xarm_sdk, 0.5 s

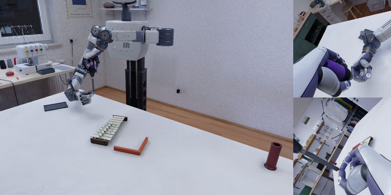R 499 -9 146, -33 93 18, 94 34 0, 0, tips 17 40 106, 19 52 108, 7 45 63, -10 43 56, -22 42 51. L 499 -18 293, 1 1 -100, -49 87 1, 27, tips 15 -23 124, 24 -65 125, 7 -65 125, -10 -44 56, -22 -42 51. Base. Camera 1510 714 617, -87 -33 -38, -36 93 1
right.set_servo_cartesian([498.5, -8.9, 145.7, -0.4, -79.8, -69.7])
right.set_gripper_position(0)
right.move_thumb(17.3, 39.7, 106.3)
right.move_index(19.1, 51.8, 108.0)
right.move_middle(6.9, 45.2, 62.8)
right.move_ring(-9.9, 43.3, 56.0)
right.move_little(-21.7, 42.1, 50.9)
left.set_servo_cartesian([499.2, -17.5, 292.8, 179.6, 0.8, -150.7])
left.set_gripper_position(239)
left.move_thumb(15.0, -22.7, 123.8)
left.move_index(24.2, -64.6, 125.3)
left.move_middle(6.5, -64.7, 125.3)
left.move_ring(-10.2, -43.6, 56.2)
left.move_little(-21.6, -41.8, 50.5)
base.move(0.0, 0.0, 0.0)

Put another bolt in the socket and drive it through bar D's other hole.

right.set_servo_cartesian([498.3, -8.8, 146.2, -0.2, -79.8, -69.9])
right.set_gripper_position(3)
right.move_thumb(19.5, 58.6, 92.3)
right.move_index(23.0, 34.7, 94.1)
right.move_middle(6.9, 45.4, 63.5)
right.move_ring(-10.0, 43.6, 56.4)
right.move_little(-21.3, 42.2, 51.1)
left.set_servo_cartesian([497.5, -16.9, 292.3, 179.7, 0.8, -150.2])
left.set_gripper_position(109)
left.move_thumb(18.3, -57.8, 110.7)
left.move_index(21.2, -48.7, 119.4)
left.move_middle(5.8, -51.2, 119.9)
left.move_ring(-10.1, -43.5, 55.9)
left.move_little(-21.2, -41.6, 51.2)
base.move(0.0, 0.2, 0.0)
